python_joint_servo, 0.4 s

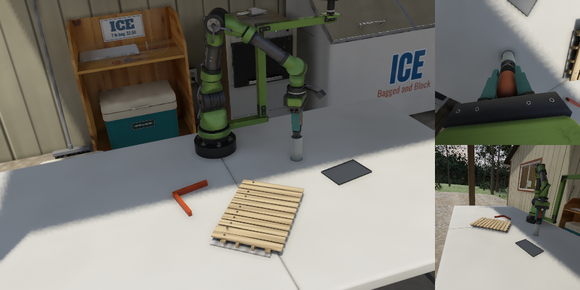R joints -6 9 51 121 -25 62 172, 198 264 902, 1 2 -100, 80 -60 0, 33. Camera 1477 -346 1622, -85 20 -49, 27 96 -8
arm.servo_j([-0.098, 0.155, 0.888, 2.107, -0.439, 1.078, 2.994])
arm.gripper.move(0.033)

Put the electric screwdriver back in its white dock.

arm.servo_j([-0.100, 0.162, 0.885, 2.110, -0.443, 1.068, 2.999])
arm.gripper.move(0.000)
